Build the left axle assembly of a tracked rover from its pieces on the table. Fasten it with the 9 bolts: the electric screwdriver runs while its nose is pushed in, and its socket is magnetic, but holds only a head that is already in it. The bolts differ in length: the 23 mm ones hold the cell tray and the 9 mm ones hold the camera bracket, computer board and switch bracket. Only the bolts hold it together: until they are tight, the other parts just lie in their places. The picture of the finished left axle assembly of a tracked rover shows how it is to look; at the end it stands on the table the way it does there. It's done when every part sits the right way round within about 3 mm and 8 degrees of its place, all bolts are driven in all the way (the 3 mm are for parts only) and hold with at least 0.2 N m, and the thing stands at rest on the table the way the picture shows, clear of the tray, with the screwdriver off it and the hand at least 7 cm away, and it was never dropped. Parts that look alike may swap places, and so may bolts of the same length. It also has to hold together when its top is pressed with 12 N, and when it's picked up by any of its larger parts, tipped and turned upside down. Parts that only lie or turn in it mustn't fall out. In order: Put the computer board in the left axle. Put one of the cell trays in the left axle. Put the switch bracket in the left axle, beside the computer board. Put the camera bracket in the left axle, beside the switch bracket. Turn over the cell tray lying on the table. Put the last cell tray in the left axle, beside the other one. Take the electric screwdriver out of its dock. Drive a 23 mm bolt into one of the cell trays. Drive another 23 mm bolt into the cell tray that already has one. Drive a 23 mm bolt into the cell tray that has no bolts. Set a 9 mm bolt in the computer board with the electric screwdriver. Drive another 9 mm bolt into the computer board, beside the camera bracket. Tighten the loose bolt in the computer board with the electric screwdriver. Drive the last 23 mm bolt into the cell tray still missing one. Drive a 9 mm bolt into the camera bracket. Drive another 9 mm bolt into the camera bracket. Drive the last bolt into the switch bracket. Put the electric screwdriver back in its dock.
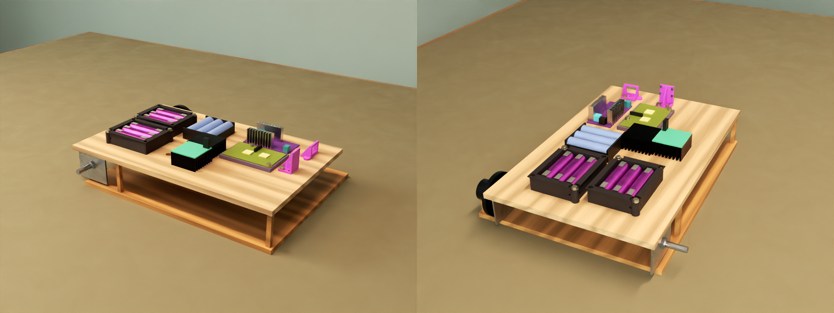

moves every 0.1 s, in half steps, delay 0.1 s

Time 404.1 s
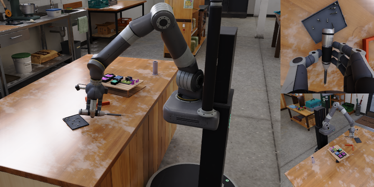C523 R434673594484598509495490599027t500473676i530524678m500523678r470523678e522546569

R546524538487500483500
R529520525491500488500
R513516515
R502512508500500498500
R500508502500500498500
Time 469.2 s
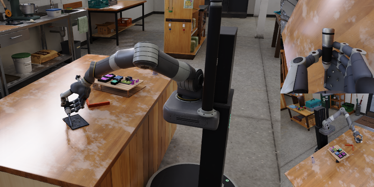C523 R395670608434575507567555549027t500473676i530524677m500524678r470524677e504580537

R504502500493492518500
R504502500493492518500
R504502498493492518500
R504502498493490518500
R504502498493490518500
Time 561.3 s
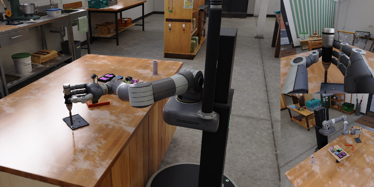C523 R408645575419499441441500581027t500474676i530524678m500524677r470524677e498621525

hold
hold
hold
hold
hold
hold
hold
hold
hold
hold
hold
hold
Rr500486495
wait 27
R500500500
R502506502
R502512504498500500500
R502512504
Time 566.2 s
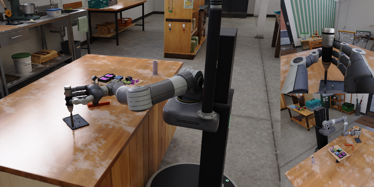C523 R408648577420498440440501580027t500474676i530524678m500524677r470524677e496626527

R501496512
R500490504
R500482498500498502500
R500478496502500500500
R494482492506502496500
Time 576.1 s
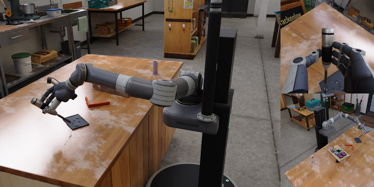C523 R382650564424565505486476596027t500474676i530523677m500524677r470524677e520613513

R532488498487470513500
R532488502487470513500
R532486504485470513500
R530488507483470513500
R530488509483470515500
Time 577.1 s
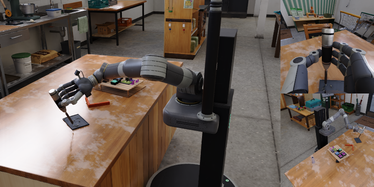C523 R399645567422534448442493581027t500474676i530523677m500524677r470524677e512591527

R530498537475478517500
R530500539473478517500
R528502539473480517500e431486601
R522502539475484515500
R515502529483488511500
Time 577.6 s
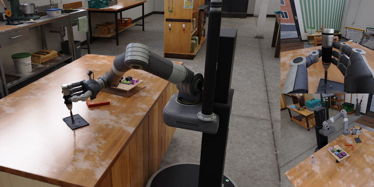C523 R407645577429506430430499571027t500474676i530523677m500524677r470524677e494584549

R509498518488490507500e477480569
hold
R500496502
hold
hold
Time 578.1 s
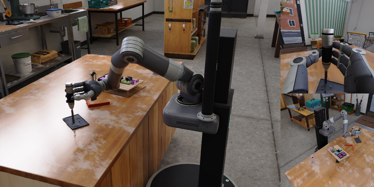C523 R409644580433498426426501567027t500474676i530523677m500524677r470524677e489581563

hold
hold
hold
hold
hold
hold
hold
hold
Ri500486496
hold
hold
hold
hold
hold
hold
hold
hold
hold
hold
hold
Ri500486495
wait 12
R500500502
R500508502e497496514
R500512502e495492522
R500508502
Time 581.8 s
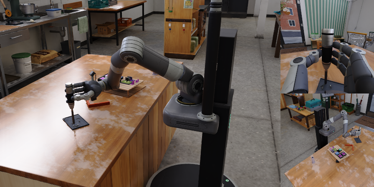C523 R409645580433498426426501567027t500474676i530523677m500524677r470524677e488581564

R500506500500496498500e495490528
R500506498500484498500e491482559
R500504500500474500500
R500500500500468500500e484496577
R502500496500464500500e486496589
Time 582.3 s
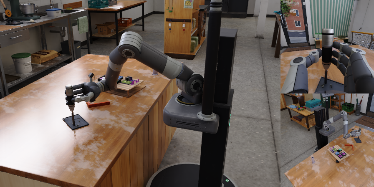C523 R409647580441498419419501559027t500474676i530523677m500524677r470524677e486578576

R500500498500462500500
R500502500500462500500e484512577
R500502496500462500500e486514579
R498502496502462500500
R498502496502462500500e483530563
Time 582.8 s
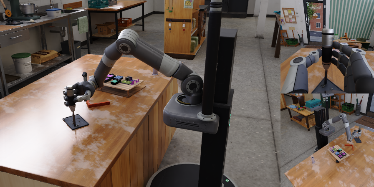C523 R409647578473498404404501527027t500474676i530523677m500524677r470524677e482580598

R498504494500462498500e485534569
R498502496500466498500e487538567
R498500498500472500500
R498494498500484500500
R498490500
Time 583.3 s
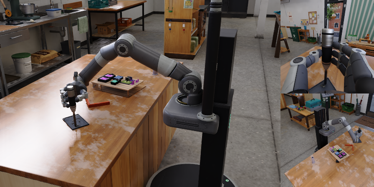C523 R409648577506499400400502494027t500474676i530523677m500524677r470524677e478589614

R500484500e507492512
R502482498500502502500
R502486496502506502500
R503494486508512502500e517462477
R505498476516520501500
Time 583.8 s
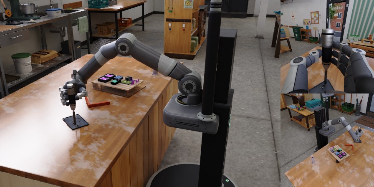C523 R409645576506500400400501494027t500474676i530523677m500524677r470524677e479587615

R504496468520526501500
R502498466522528499500
R498500468524528499500
R494500468524528499500
R492500468522528497500
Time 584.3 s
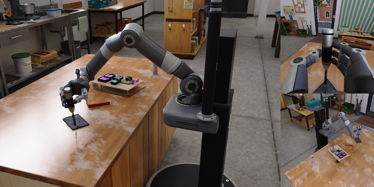C523 R409645568483518403401500517027t500474676i530523677m500524677r470524677e489571598

R491502470522528495500
R487502471522528495500
R485504471522528493500
R483508475522528491500e547474442
R479508479522528491500
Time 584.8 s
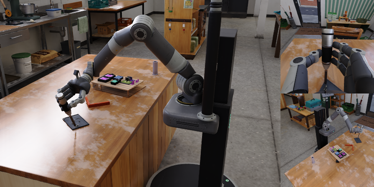C523 R405647560461538416409499542027t500474676i530523677m500524677r470524677e502560582

R477510479522528491500
R477510481519530489500
R475510485519530489500
R473510487519528489500
R471512489519528487500
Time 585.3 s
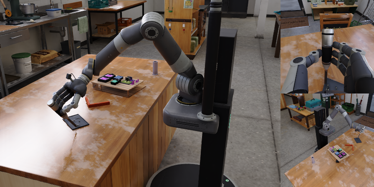C523 R398651556446556438424498564027t500474676i530523677m500524677r470524677e512556569

R470514491517528485500
R468514494515528485500
R468518500515530485500e499532440
R470518501515528483500
R470516503515528483500
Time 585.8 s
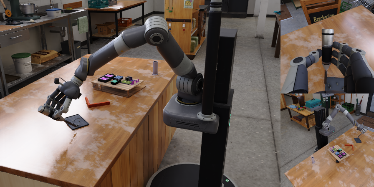C523 R390656555442572463443497582027t500474676i530523677m500524677r470524677e515560556

R468516510513528483500
R471518511511528483500
R475518511509526484500
R484514511507518488500
R492508508506510494500
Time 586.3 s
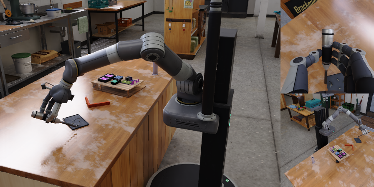C523 R382661558448584486465495594027t500474676i530523677m500524677r470524677e510575542

hold
R500498502
hold
hold
hold
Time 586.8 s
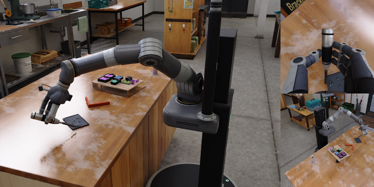C523 R381663559450586490469493595027t500474676i530523677m500524677r470524677e508578540

R500496500500502500500t500526489
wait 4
R502498500
hold
hold
hold
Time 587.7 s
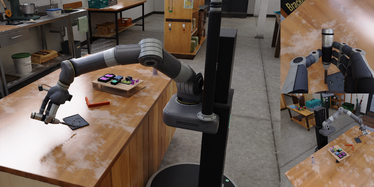C523 R381663559450586490470493595027t500474676i530523677m500524677r470524677e508578539

hold
hold
hold
hold
hold
hold
hold
hold
hold
hold
hold
hold
hold
Rr500487496
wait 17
R500496502
R500490500
R500482500
R504468500498498502500
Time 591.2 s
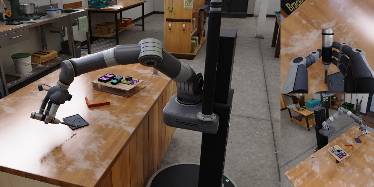C523 R381662559450586490470493595027t500474676i530523677m500524677r470524677e508578540

R508460502496496506500
R516460503493492516500
R524466503489488525500e544438534
R530472507485486527500
R535474512485486529500
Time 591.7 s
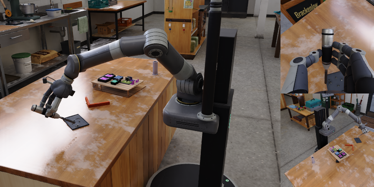C523 R384653559441579483465495594027t500474676i530523677m500524677r470524677e515568545

R535476514485486529500
R537480514485486527500
R537482514483486525500e516472541
R539482518483486527500
R537484522481486529500r500486495
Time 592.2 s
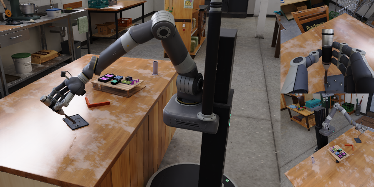C523 R393647562427558464454497589027t500474676i530523677m500524677r470524677e523553561

R537488526481486529500
R535490526479486527500
R535494526479484527500
R535500530479484527500
R536502532477484525500
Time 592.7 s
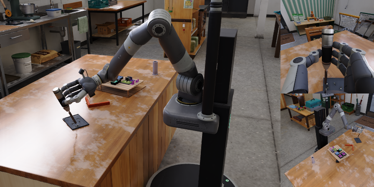C523 R403643569421529447444498583026t500474676i530523677m500524677r470524677e518553568

R536504534475484525500
R530508535477486523500
R521508527481490517500t500525490
R513504517486492511500
hold
